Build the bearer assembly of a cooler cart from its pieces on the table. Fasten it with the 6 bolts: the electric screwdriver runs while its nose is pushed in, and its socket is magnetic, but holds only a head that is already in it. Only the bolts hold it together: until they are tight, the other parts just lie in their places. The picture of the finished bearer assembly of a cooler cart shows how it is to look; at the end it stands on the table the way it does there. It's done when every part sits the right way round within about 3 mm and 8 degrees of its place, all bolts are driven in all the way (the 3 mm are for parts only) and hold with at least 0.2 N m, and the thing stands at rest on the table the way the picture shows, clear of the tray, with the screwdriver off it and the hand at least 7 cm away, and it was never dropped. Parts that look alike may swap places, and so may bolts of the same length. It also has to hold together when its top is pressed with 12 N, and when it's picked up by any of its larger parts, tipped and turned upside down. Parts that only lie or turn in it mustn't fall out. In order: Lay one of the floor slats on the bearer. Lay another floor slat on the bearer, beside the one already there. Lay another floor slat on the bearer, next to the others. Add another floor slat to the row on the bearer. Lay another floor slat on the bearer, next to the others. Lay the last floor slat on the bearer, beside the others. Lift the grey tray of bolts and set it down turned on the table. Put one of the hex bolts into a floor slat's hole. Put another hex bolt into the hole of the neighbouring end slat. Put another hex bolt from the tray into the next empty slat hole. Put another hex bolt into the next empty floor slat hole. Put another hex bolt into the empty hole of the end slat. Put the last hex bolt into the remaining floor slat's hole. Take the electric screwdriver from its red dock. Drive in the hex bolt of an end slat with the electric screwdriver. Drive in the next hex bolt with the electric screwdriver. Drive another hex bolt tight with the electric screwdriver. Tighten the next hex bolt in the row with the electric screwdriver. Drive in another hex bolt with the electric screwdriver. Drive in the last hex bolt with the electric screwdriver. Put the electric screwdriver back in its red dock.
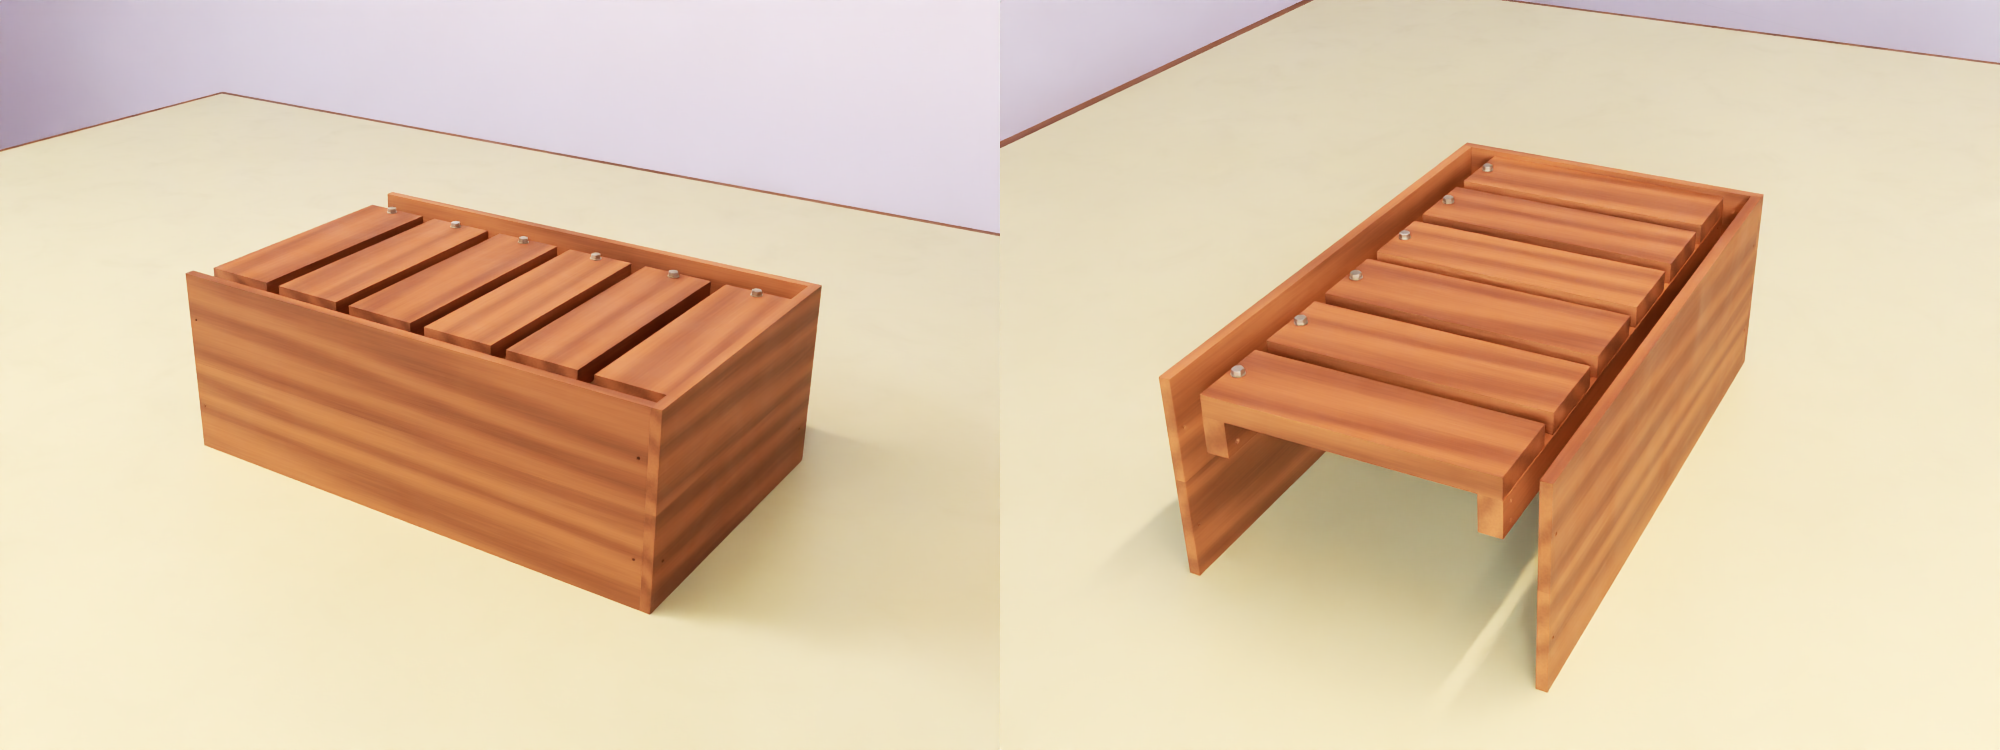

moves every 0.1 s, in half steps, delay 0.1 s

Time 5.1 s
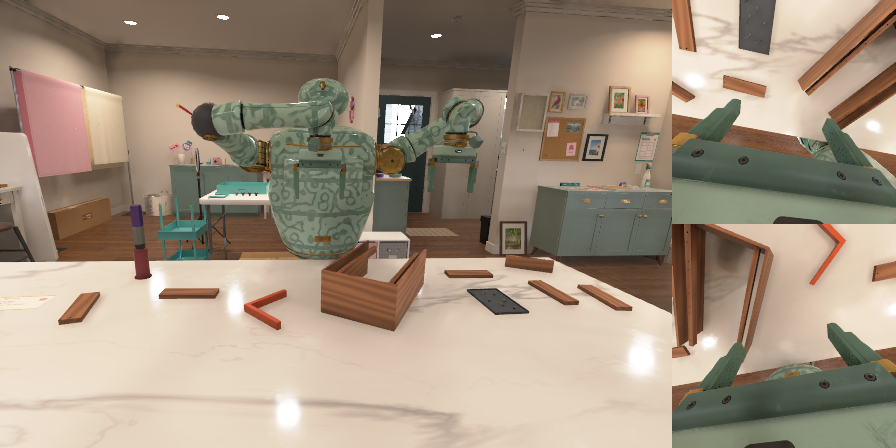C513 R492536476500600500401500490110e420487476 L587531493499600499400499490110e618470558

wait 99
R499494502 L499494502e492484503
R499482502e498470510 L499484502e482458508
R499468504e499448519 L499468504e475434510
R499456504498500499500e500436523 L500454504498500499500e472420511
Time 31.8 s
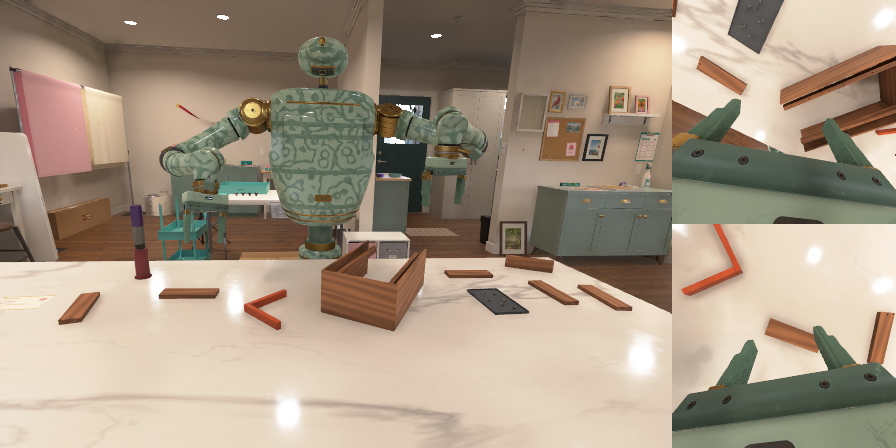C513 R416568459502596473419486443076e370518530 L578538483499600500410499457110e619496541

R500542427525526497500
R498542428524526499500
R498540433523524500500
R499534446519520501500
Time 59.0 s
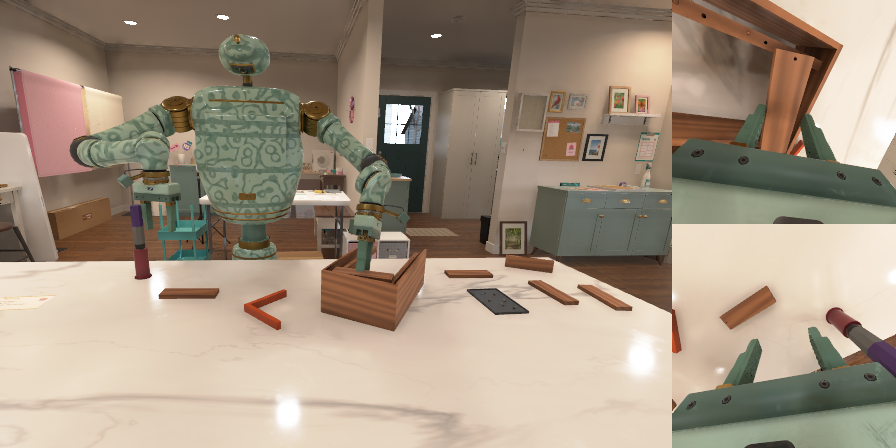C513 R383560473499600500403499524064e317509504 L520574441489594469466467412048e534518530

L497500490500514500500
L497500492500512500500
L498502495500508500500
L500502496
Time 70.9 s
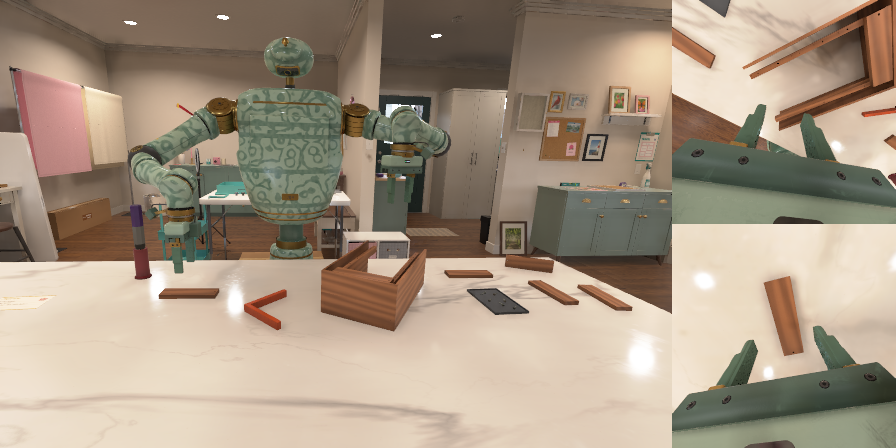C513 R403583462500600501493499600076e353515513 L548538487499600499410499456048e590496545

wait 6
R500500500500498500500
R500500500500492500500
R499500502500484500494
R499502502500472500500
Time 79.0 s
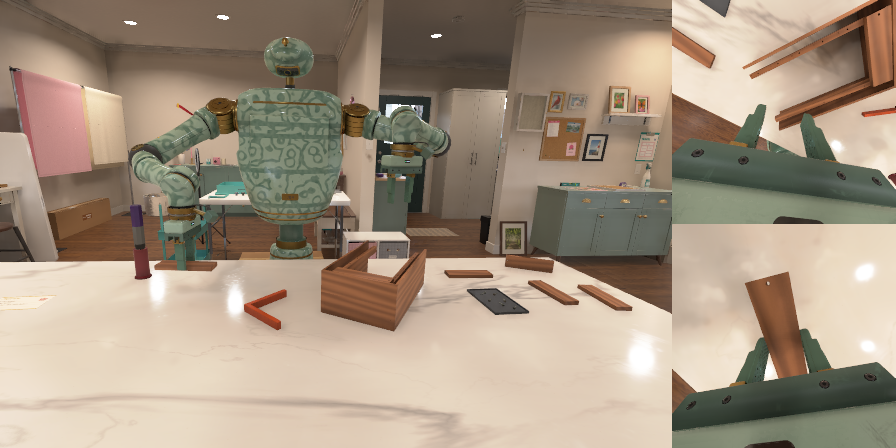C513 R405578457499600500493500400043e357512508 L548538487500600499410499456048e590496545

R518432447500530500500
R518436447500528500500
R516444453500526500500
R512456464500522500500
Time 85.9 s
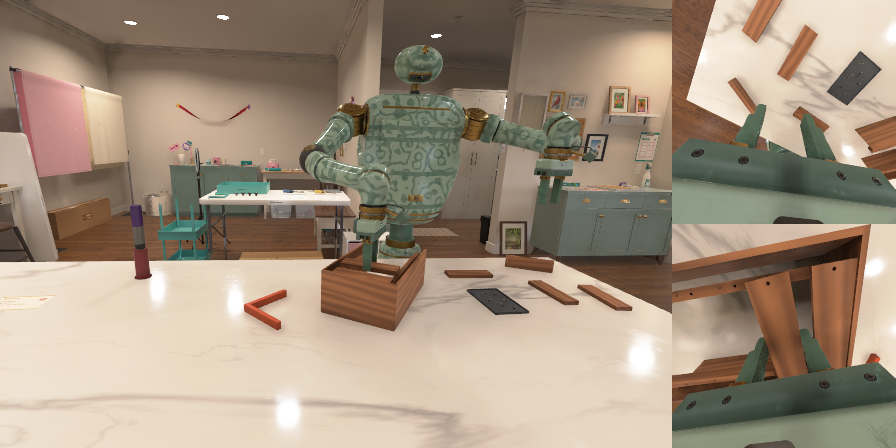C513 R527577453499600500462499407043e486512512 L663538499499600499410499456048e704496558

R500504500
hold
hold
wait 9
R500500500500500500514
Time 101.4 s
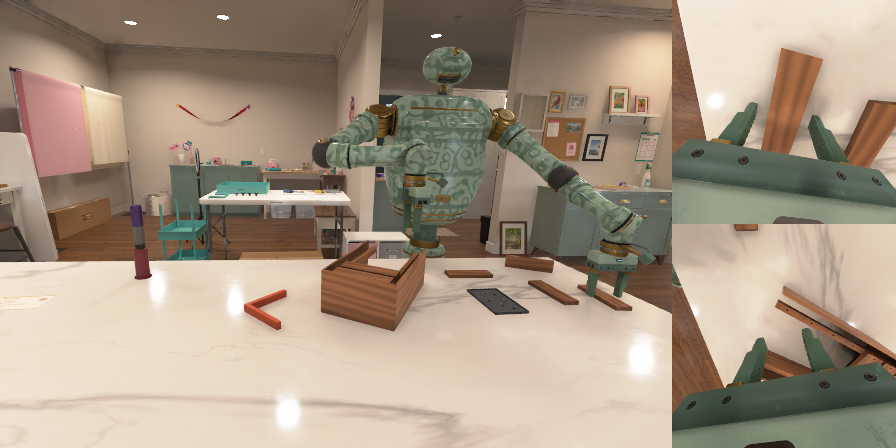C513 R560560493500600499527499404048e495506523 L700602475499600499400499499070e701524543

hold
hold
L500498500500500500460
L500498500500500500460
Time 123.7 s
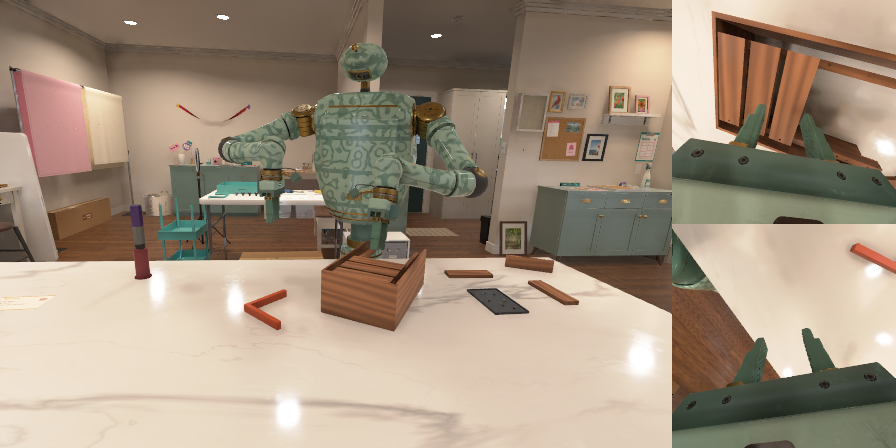C513 R453560511500600499486499401048e406506565 L533567463488597477543526587048e606525501

L507494503502498501500
L524492505504490501500
L542492503504482501528
L564496506505472504500
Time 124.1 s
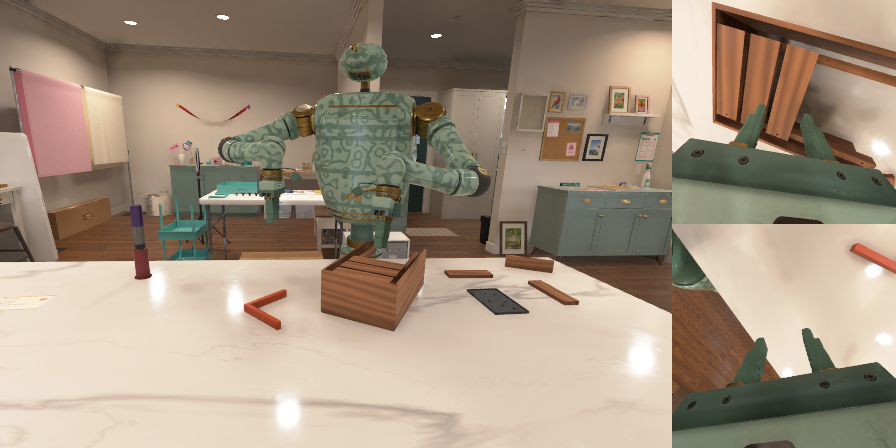C513 R453560511500600499486499401048e406506565 L538566464488597478536524590049e610524502

L584500509508462507500
L598506512510456508500
L606508513510454506500
L607510511510452506500e581474544
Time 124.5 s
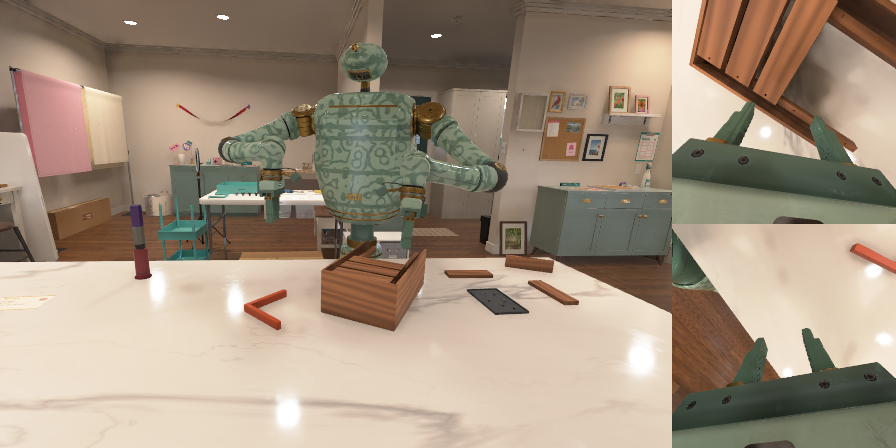C513 R453560511500600499486499401048e406506565 L558567466490598481506520598076e627519508

L609510512510452506500
L609512512510452506500
L609512512510452506500
L611512513509450504500
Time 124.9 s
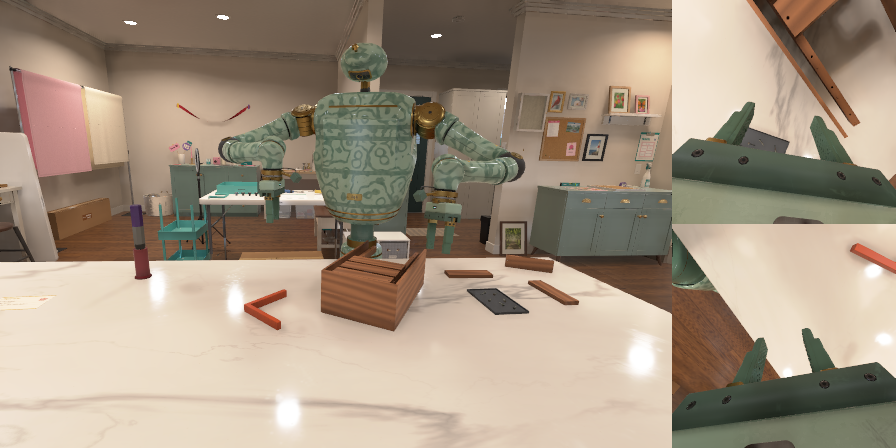C513 R453560511500600499486499401048e406506565 L583569469491599485465511593076e643510519

L612510511509450504500
L610510510509452504500
L609512512509452504500
L611512513507452503500
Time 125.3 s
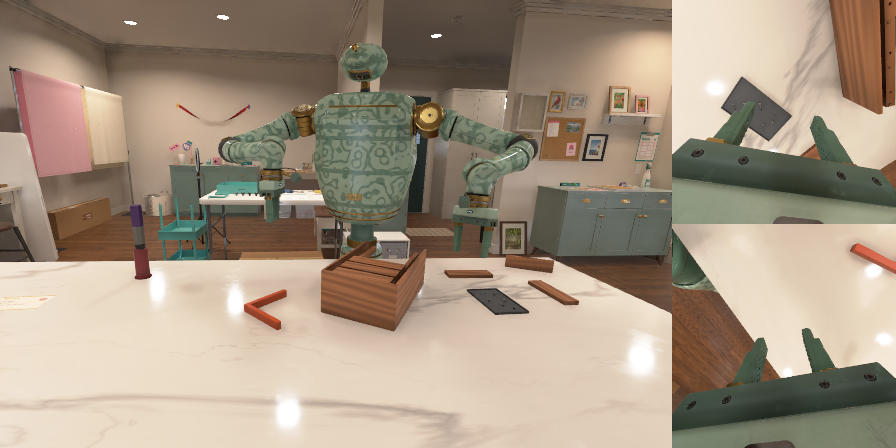C513 R453560511500600499486499401048e406506565 L604572471493599489437505578076e654495526

L610512515507452503500
L610512515508450501500
L609510512508450501500
L607508511508452501500
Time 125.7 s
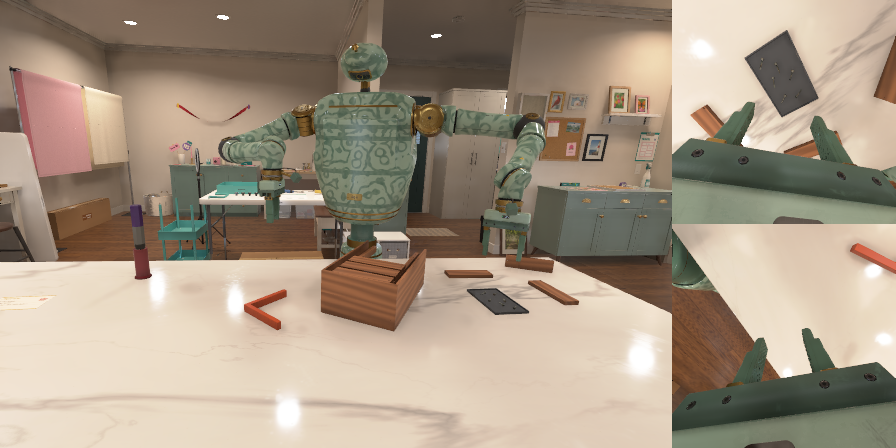C513 R453560511500600499486499401048e406506565 L627574474495600492413500550076e658480530

L607508511506452500500
L606510513507452498500
L608510514507450498500
L603512512505452498500
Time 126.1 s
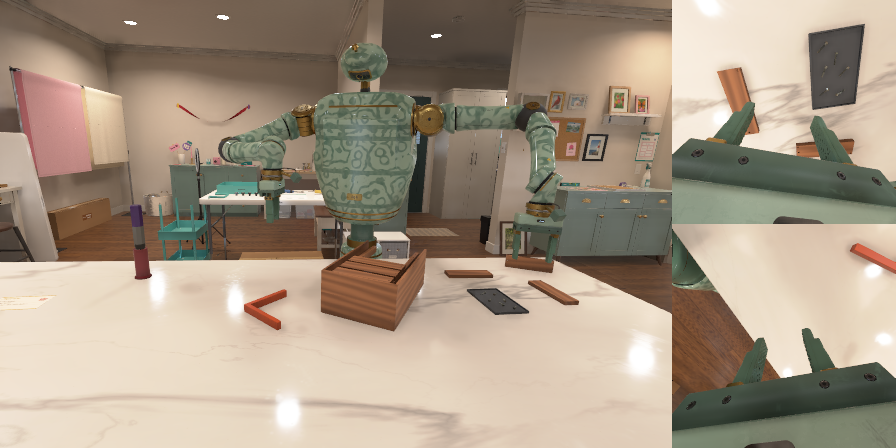C513 R453560511500600499486499401048e406506565 L652576477498600496401498511076e658473531

L592516512505460498500
L576518510505468498500
L555518506503476499500
L533516504501484498500
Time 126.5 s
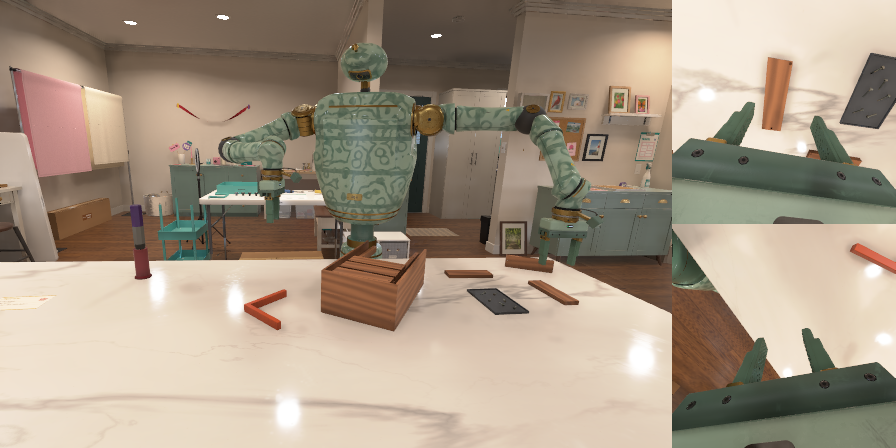C513 R453560511500600499486499401048e406506565 L666580478499600499401499490076e659477531

L516512504501492498500
L506506502
hold
hold
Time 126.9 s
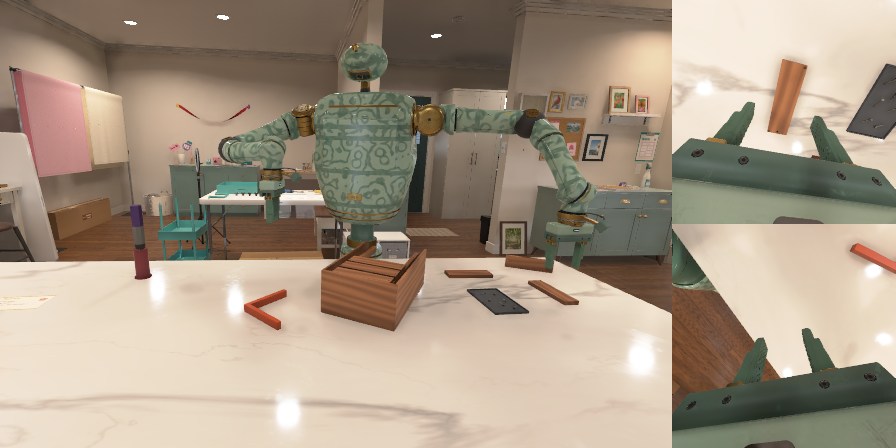C513 R453560511500600499486499401048e406506565 L668582478499600499401499486076e659479531

hold
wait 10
L500502500
L499510497
L498522493500500500494
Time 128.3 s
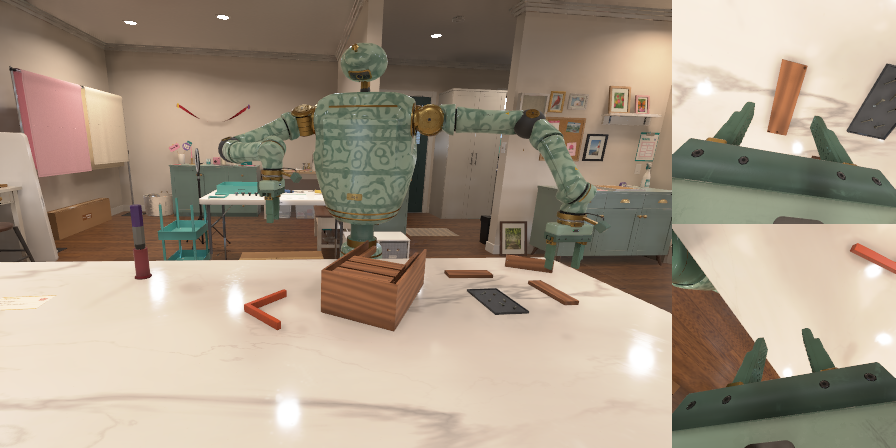C513 R453560511500600499486499401048e406506565 L668583478499600499401499486074e658480531

L498536489
L499546487
L499550487
L499548487
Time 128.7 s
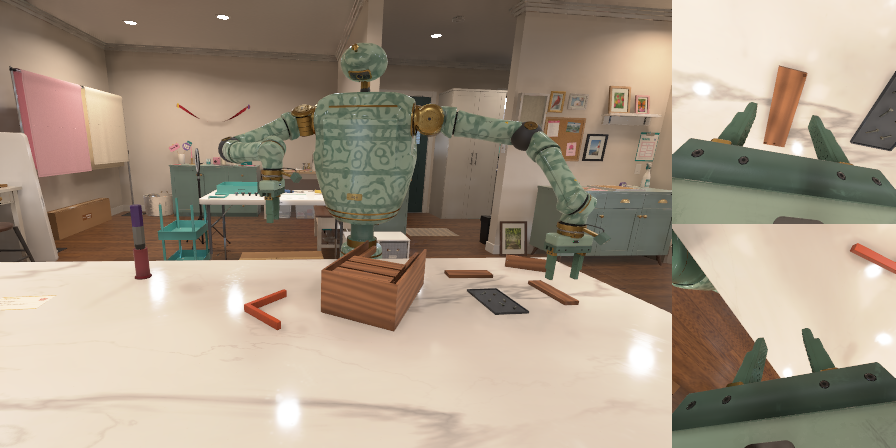C513 R453560511500600499486499401048e406506565 L667593475499600499401499486070e657492530

L498544493
L499538497
L500528500
L502522501
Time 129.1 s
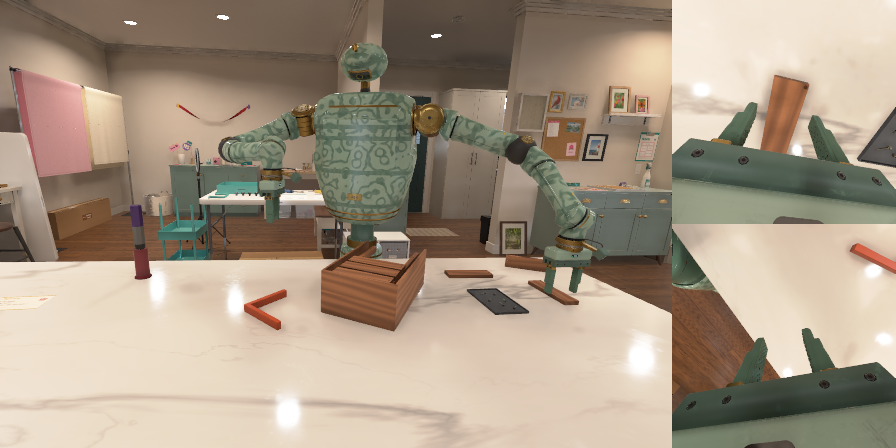C513 R453560511500600499486499401048e406506565 L667600474499600499401499486070e653501529

L502514501
L500508500
hold
hold
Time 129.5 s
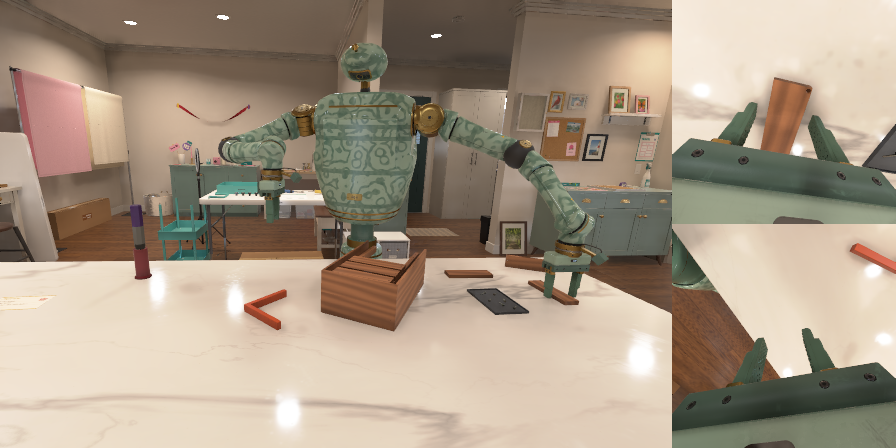C513 R453560511500600499486499401048e406506565 L667602474499600499401499486070e652503529

L499500502500500500460
L499500502500500500460
L500498500500500500460
L500498500500500500490
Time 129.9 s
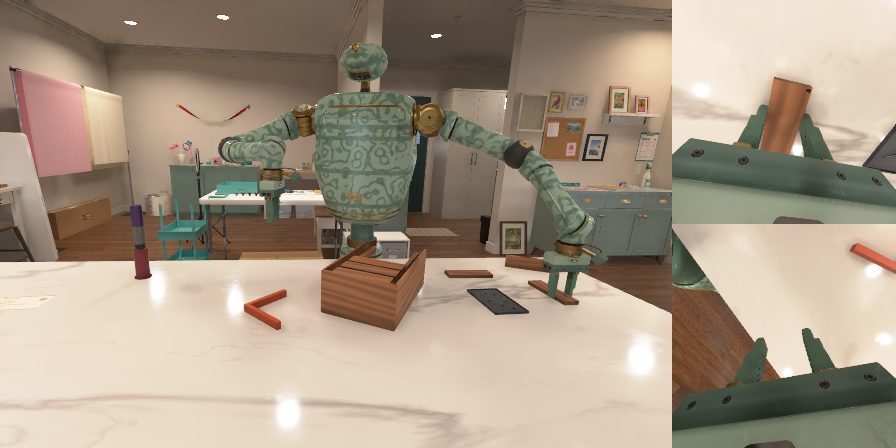C513 R453560511500600499486499401048e406506565 L667602474499600499401499486043e652503529

L500498500500500500490
L500494500500500500490
L500484500
L499472502
L499460502
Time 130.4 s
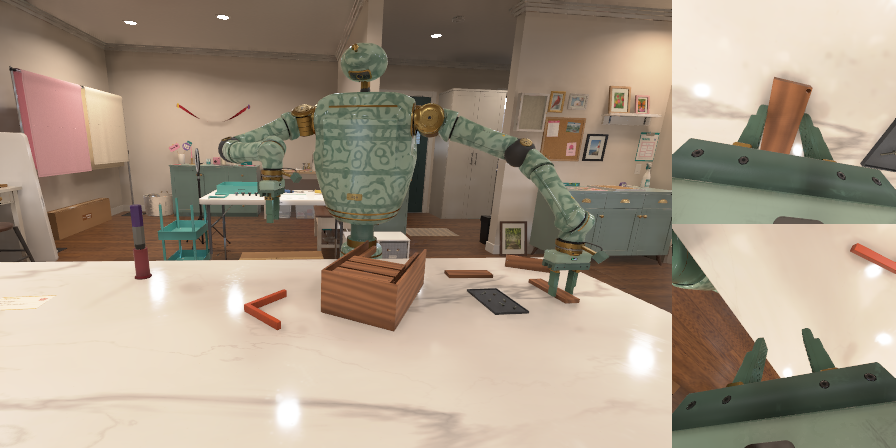C513 R453560511500600499486499401048e406506565 L667599474500600499401499486043e654500529

L499454502
L499452502
L499462502
L500472500
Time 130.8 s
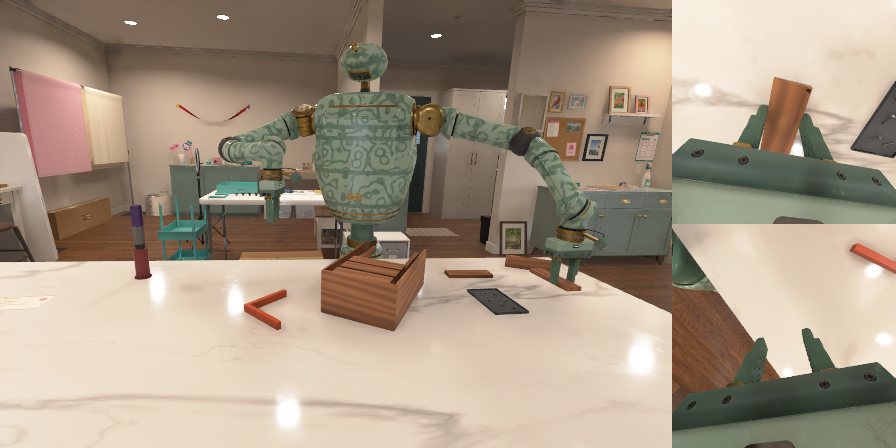C513 R453560511500600499486499401048e406506565 L667590474500600499401499486043e657491530

L500486500
hold
hold
L500498500
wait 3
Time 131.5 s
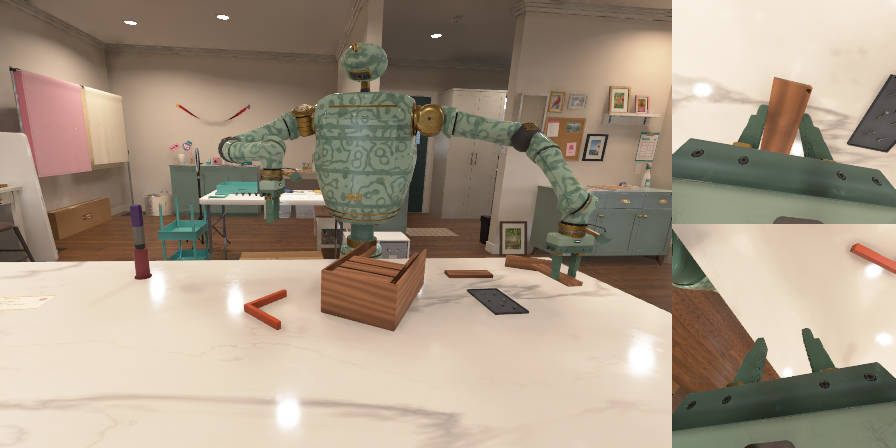C513 R453560511500600499486499401048e406506565 L667588474499600499401499486043e657490530

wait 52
R504498500499500497500 L497492501499500502500
R507496498497500492518 L489486502500498504500
R512492496497502486500 L473480504503494508500
R517490496495502481500 L452474507506490511500
R520488493493502478500 L429470511508488518500
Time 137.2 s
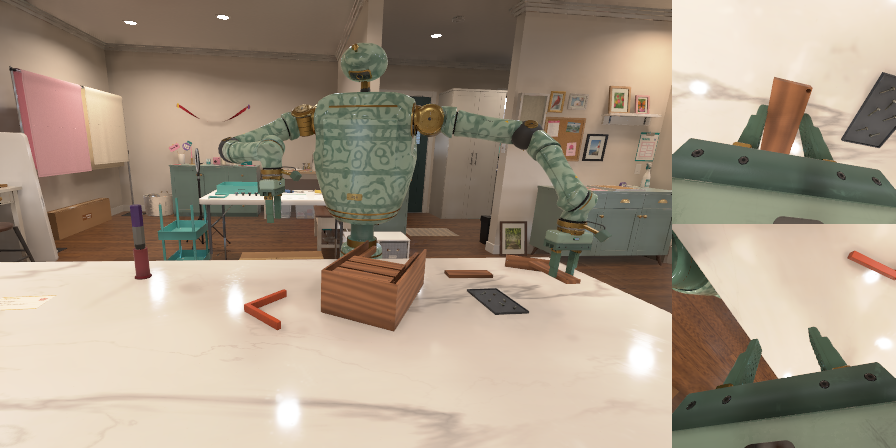C513 R456559510507600497485498401066e405507567 L663585475495600500401496483043e658486530

R523486492492504476500 L411468515508484523500
R527484491491504473500 L397470516511480526500
R529484492490504470500 L387472514515480527500
R526484493492502471500 L385472515514480529500
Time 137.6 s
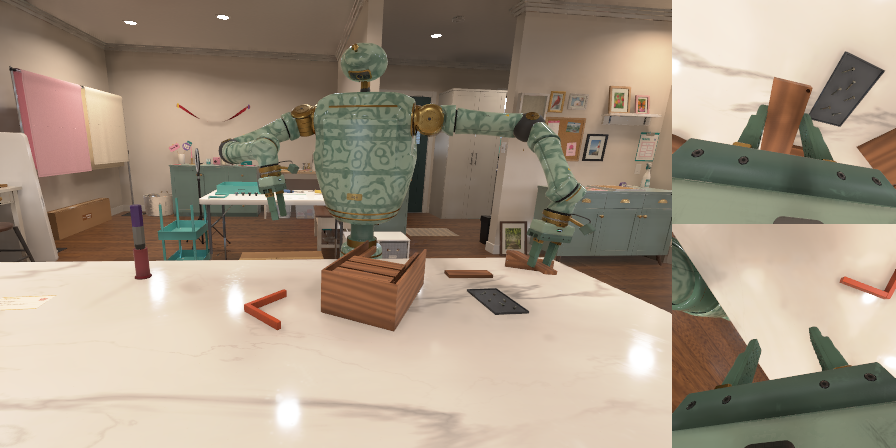C513 R461556508525596491482495402066e404509571 L644579477479598506406482471043e658481530

R526484493492502471500 L385470515517480528500
R527482491491504473500 L385468515517480528500
R526482493491504473500 L385470515517480528500
R526482493492502471500 L387470514520480527500
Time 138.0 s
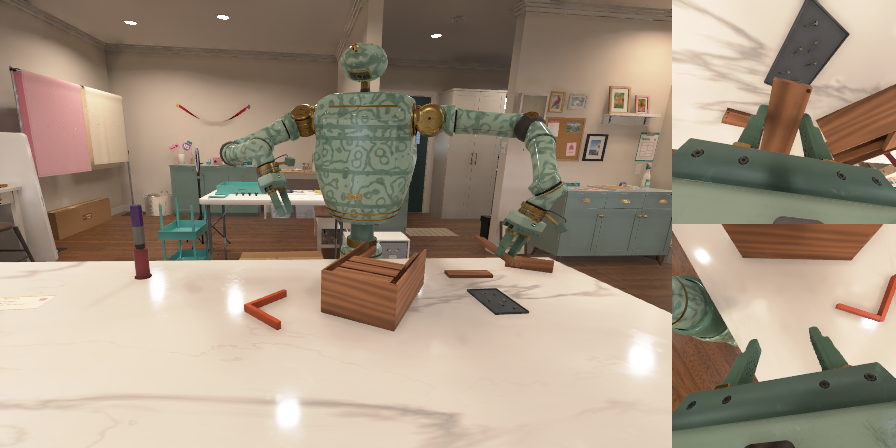C513 R467553507544589485479493403066e404511576 L620573480460591512416469455043e658482530

R524482492494502472500 L387468514521480528500
R524482492494502472500 L387468514520482527500
R524480492492502471500 L387468516520482525500
R524480492492502471500 L387468514522484526500
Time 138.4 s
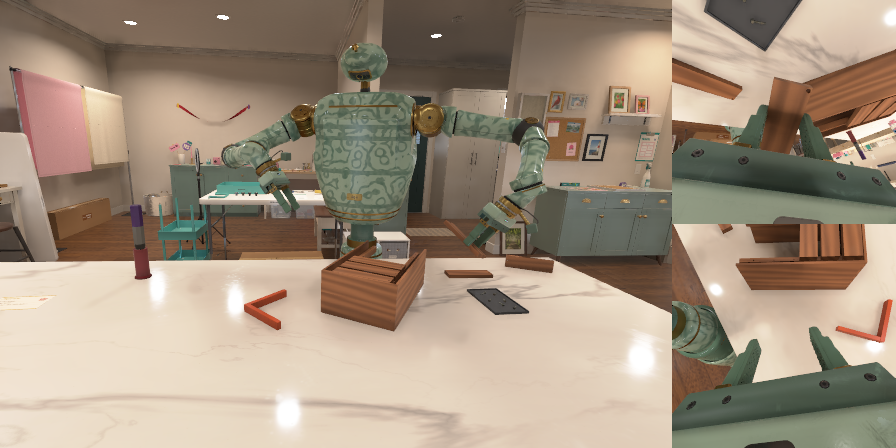C513 R472549505561577480476493403066e404514579 L596566483442579518430463439043e657489529

R524482492494502472500 L389468515524484526500
R524482492494502472500 L389468515525486525500
R524480492494504472500 L391468516523486524500
R524480492494502472500 L389466515525486525500
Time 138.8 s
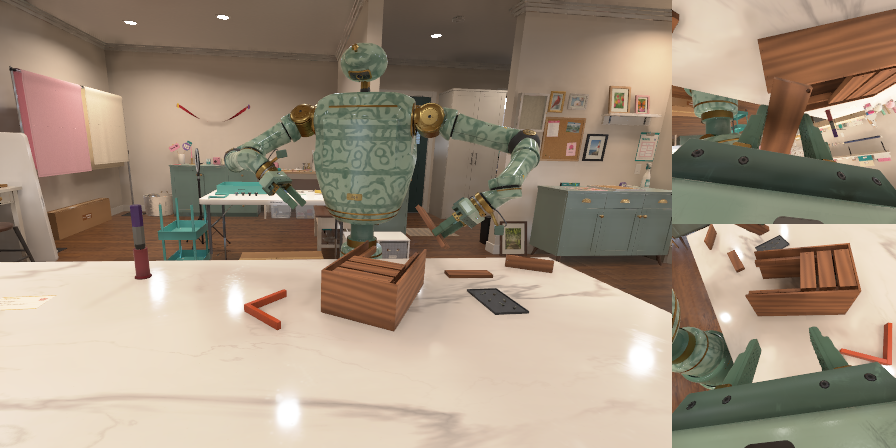C513 R477545503575561475473494404066e406518582 L572559486426563524445464425043e653500526

R526480495494502472500 L389464515525488525500
R526478493492502471500 L387466514527490523500
R524478494494502472500 L390466513527490523500
R522480493494500470500 L390466513527490523500
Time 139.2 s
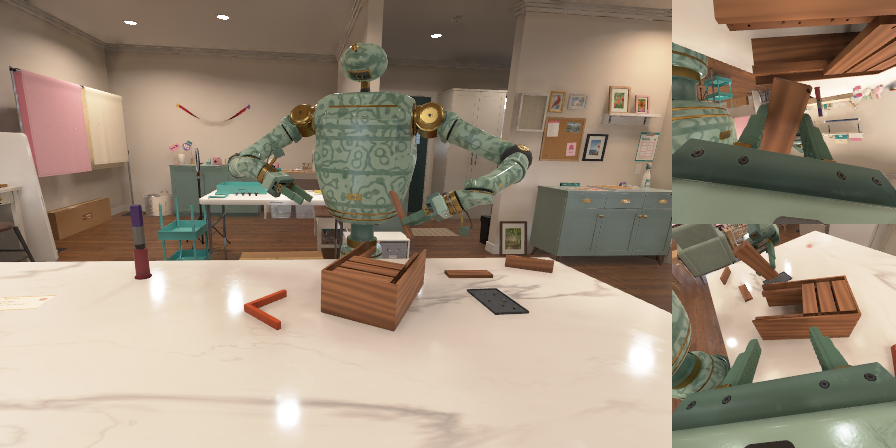C513 R483540501587541471470496405066e409523584 L546551489414542528458473413043e644512522

R522480493494500470500 L392466514526490523500
R522480493494502472500 L392464514528492522500
R522478493494502472500 L392464512528494522500
R522478493494500472500 L397466512528494522500
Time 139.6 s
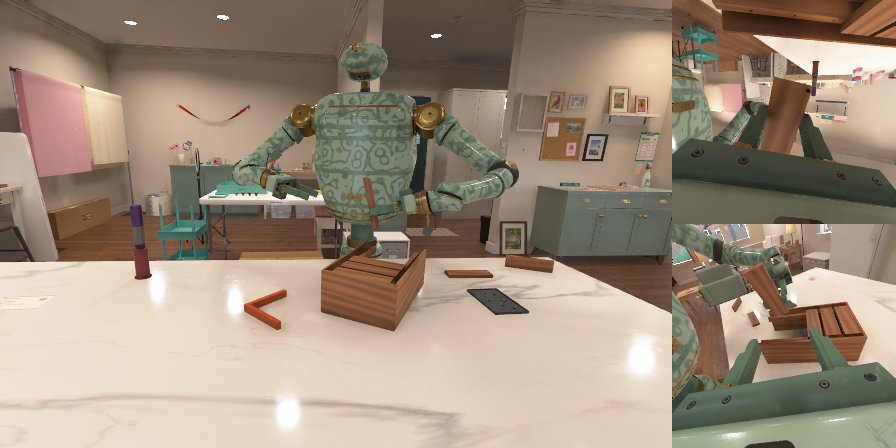C513 R487536500592523469469498405066e415530585 L526545492408524530465484408043e632524518

R521480495493500474500 L405470513526494521500
R517484496496500477500 L418474511523496518500
R513486499496500481500 L432480508518498514500
R507490498498500489500 L454488504512498509500
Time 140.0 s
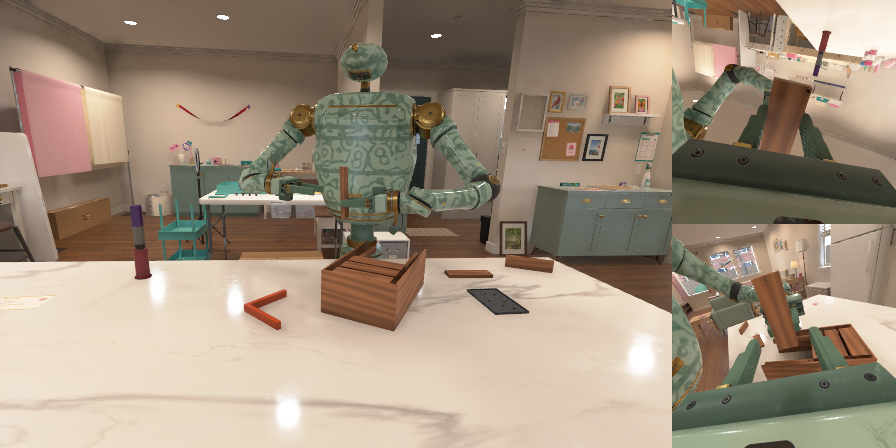C513 R491533499595505469469500405066e421535585 L506539494405506531469497405043e618533516

R505494498498500493500 L473492503506498507500
L489496502503498503500
hold
R501498503
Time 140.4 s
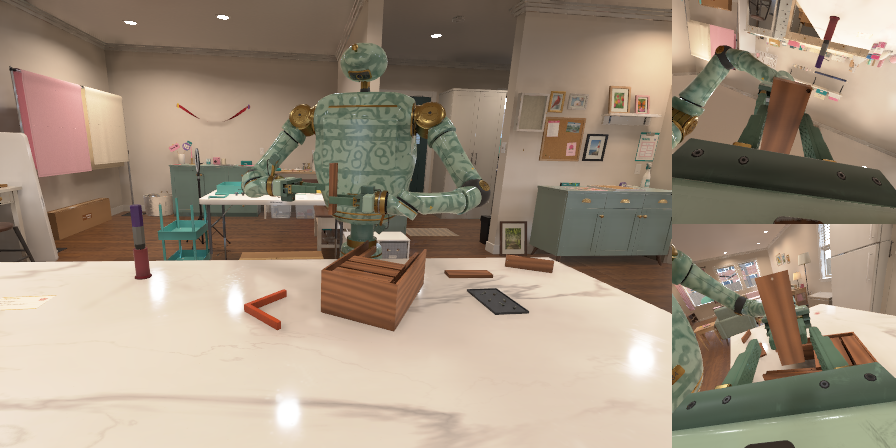C513 R492532498595500469469500405066e422536585 L501538494405500530470500405043e615535516

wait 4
R500500500
hold
hold
R502498501
R510498497
R517498494
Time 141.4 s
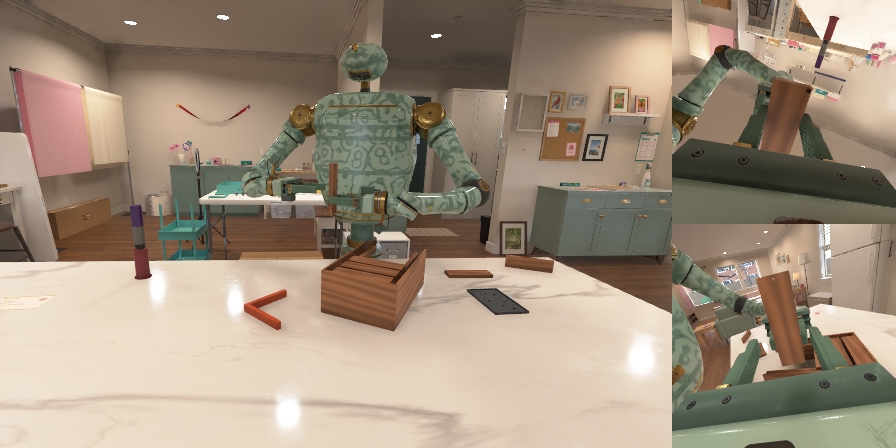C513 R492532498595500469469500405066e422536584 L501538494405501530470500405043e615535516

R528496489502500501500
R532496489502498501500
R530496490
R524498492
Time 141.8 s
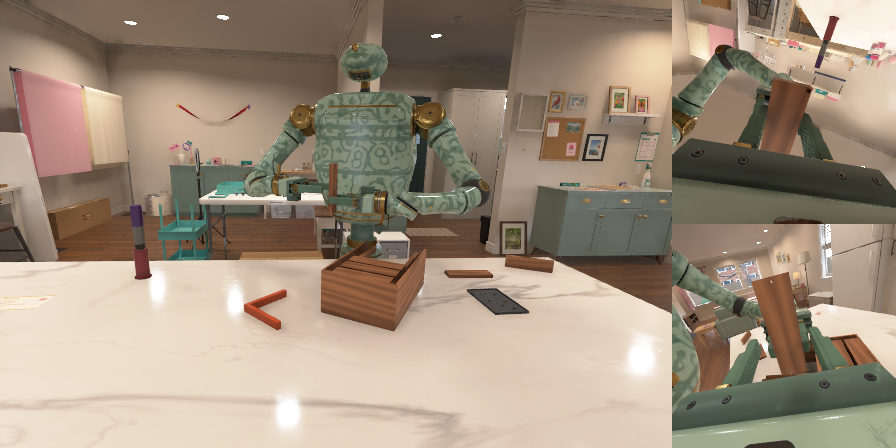C513 R498531496595501470470501405066e425538580 L501538494405501530470500405043e615535516

R517500494
R510500497
hold
hold
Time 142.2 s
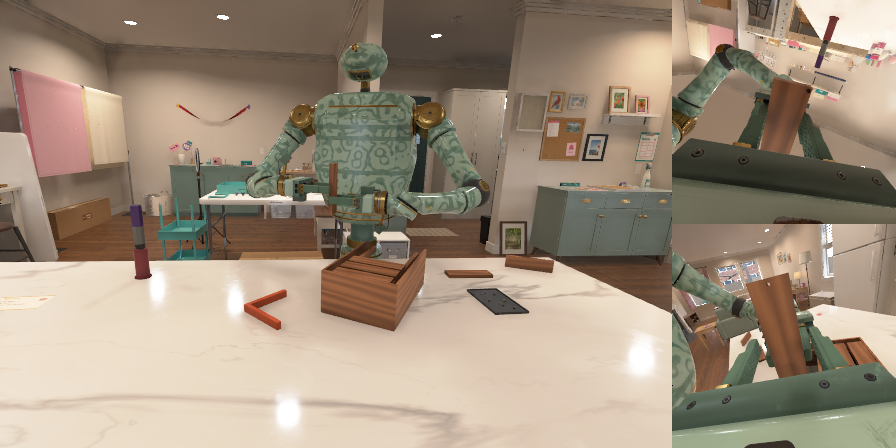C513 R501531495595501470470501405066e426538579 L501538494405501530470500405043e615535516

R500498500500500500460
R500498500500500500460
R500500500500500500460
R500500500500500500490
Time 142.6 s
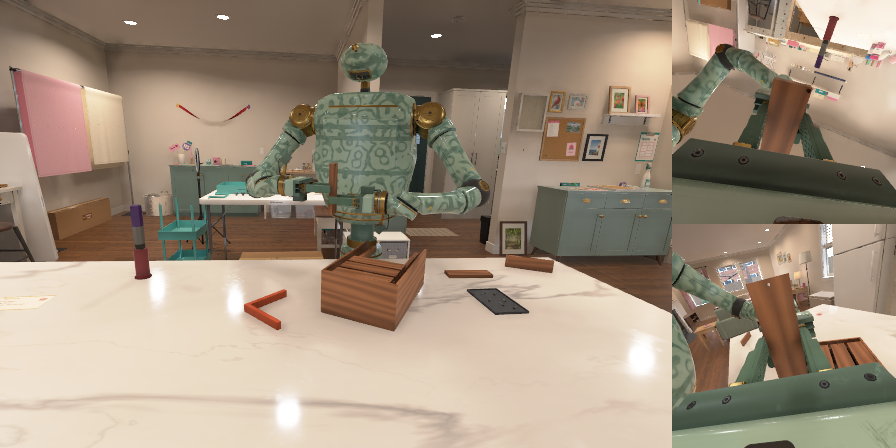C513 R501531495595501470470501405043e426538579 L501538494404501530470500404043e615535516

R499500502500500500490
R499500502500500500490
hold
hold
hold
L502498501
hold
hold
R500500500
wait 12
L500498500500500500521
hold
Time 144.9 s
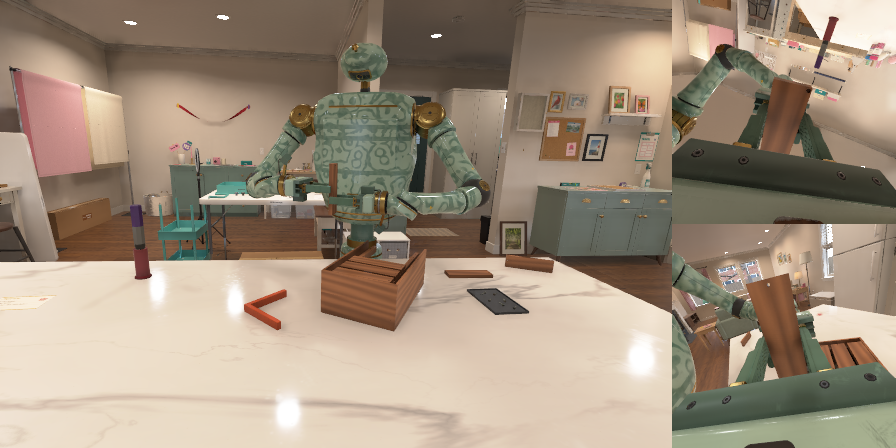C513 R501531495595500470470501405043e426538579 L501538494404501530470500404044e615535516

hold
L501500503
hold
L511500498
L526500493
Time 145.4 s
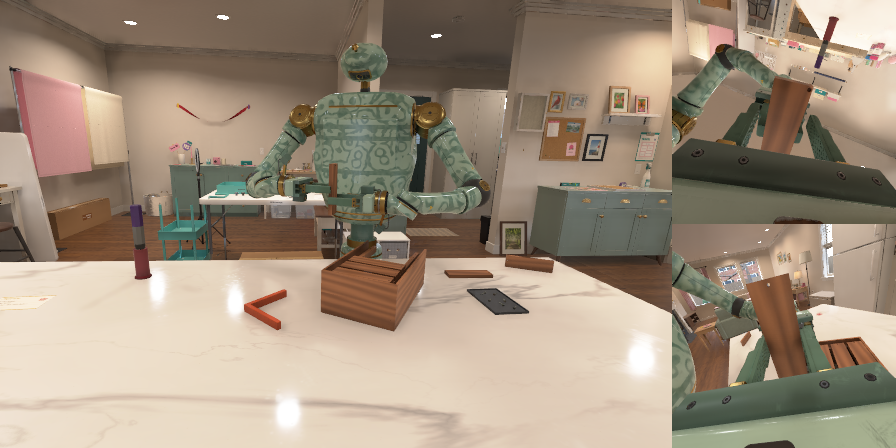C513 R501531495595501470470501405043e426538579 L502538494404501529471500404064e616534516

L535500488
L537500488
R497498501 L530498490e513498510
R492500503501500503500 L520498493
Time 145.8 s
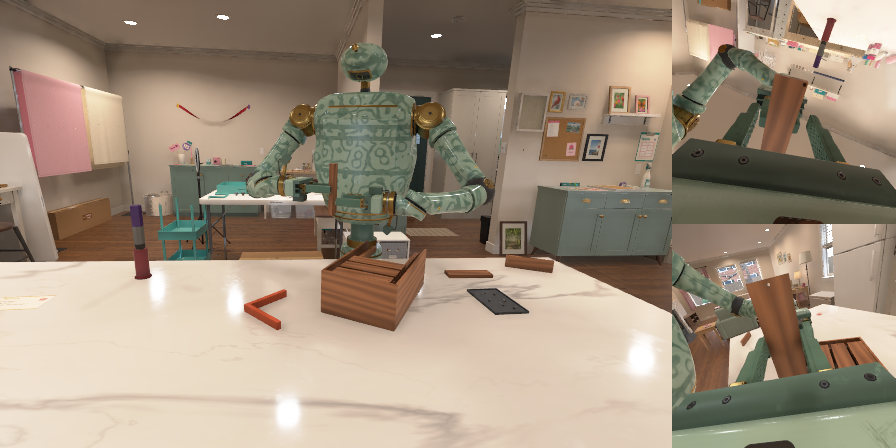C513 R501531495595501470470501405043e426538579 L509538492404501529471500404064e620533518

R486504503503502508500 L523502496494502498500
R482510502508502512500 L533506493490502494500
R478516500515500521500 L547510488480502486500
R475524499523502530500 L559516486469504480500
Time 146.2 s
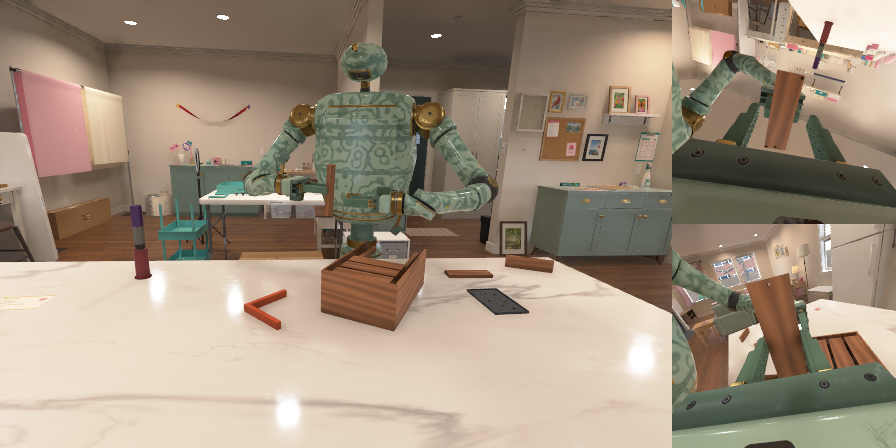C513 R498533495595509470469503405043e421534579 L515539490405506530470496405064e625530518

R474528496526504538500 L569522484460508471500
R474532494528504543500 L573526483451510466500
R473534492531506548500 L576528482448514463500e544446491
R471536491533508549500 L577530483447518460500
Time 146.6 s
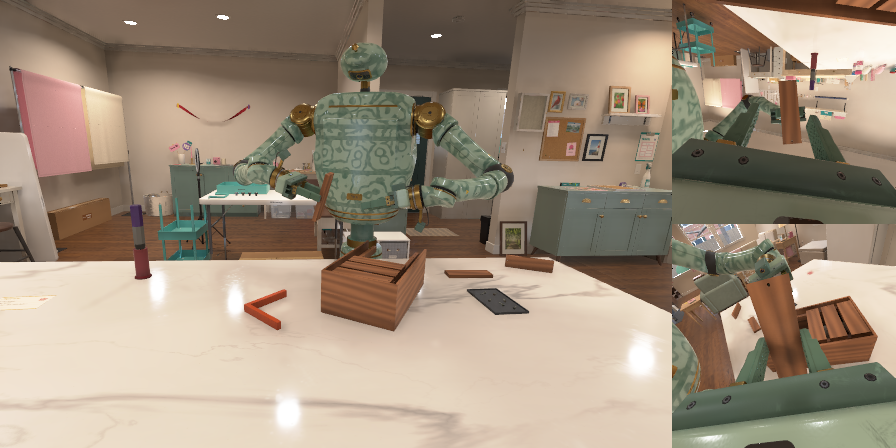C513 R493539494587541472464512407043e412522572 L529543487411536529461474412064e636518516

R471534493531510548500 L578528481449522459500
R468534494528512549500 L580526482452526458500
R470532495528512549500 L580526482454530459500
R468530494528514549500 L580526482456532457500
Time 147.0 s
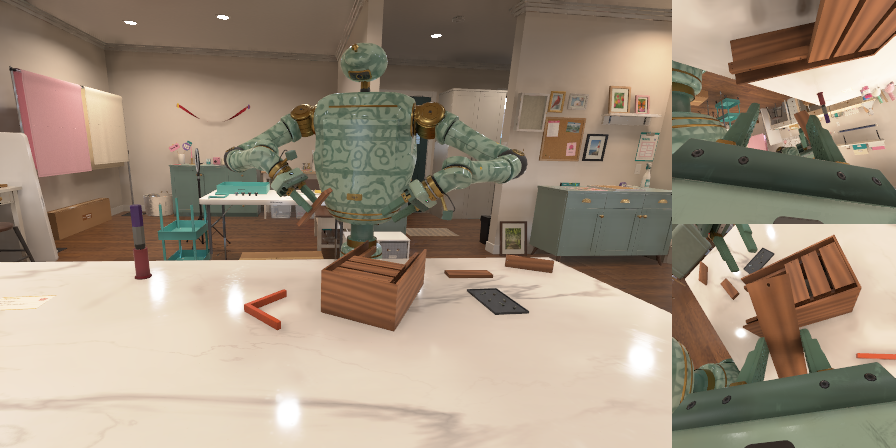C513 R485548492560577480450517415043e410511561 L548550483435573521434459437064e642508514

R468528494526514549500 L581524480461534457500
R467528496524516550500 L583524480462536453500
R469528497522516549500 L583522480467538453500
R469526497520514548500 L585520479471540452500
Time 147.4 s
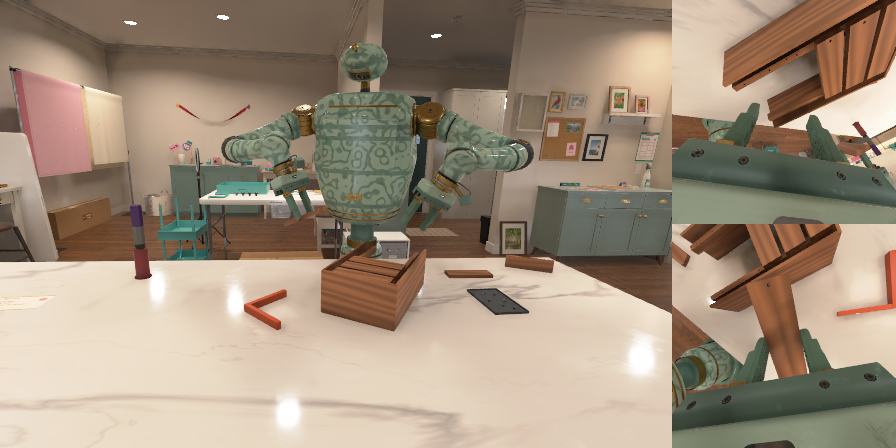C513 R479553491531594489437512423043e415503549 L563555480462592512412469464064e643502513

R474522496516512541500 L576516482476538456500
R477518498511512532500 L561514485482532463500
R485512499507508522500 L545508489487522472500
R493508502506504513500 L528504494493516480500
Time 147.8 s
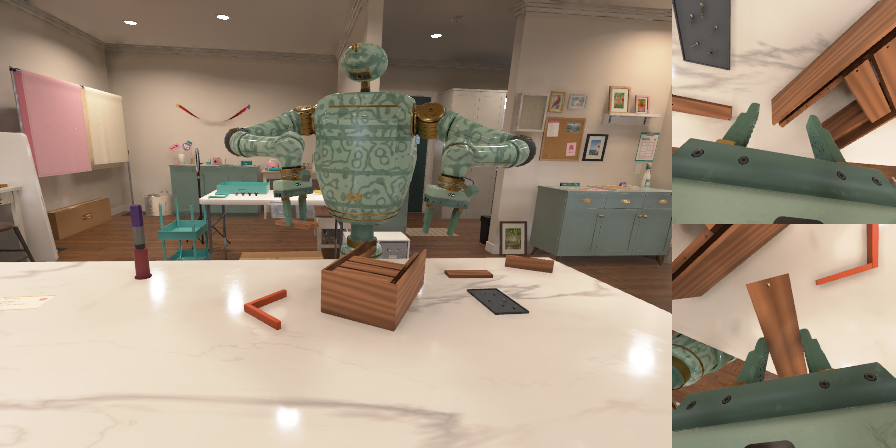C513 R474558490502600498428500430043e420498541 L579559476494600501400495493064e643500512

R499504502 L513502499495508490500
L504502500
hold
L499500502
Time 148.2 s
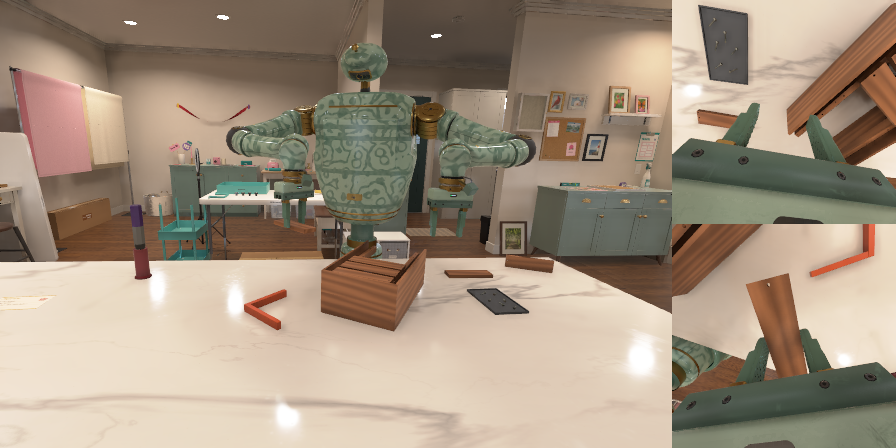C513 R473559490500600500428500431043e421498540 L581559475499600499400499496064e643500512

hold
B500501502
B499504512
B498508528
B497513544
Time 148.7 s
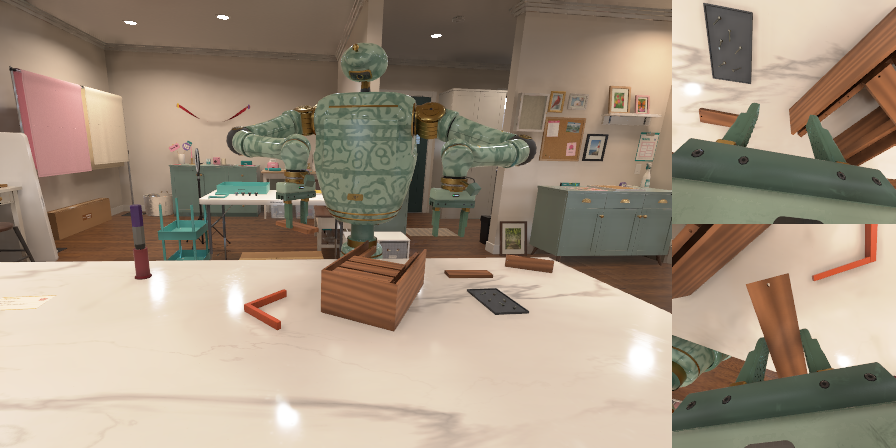C513 R481559487500600500432500427043e425498535 L589559478499600500400499491064e648500516

R504498500499500502500 B496518555
L504500501500502500500 B495520564
B494521569
L499498502500500500500 B494522570
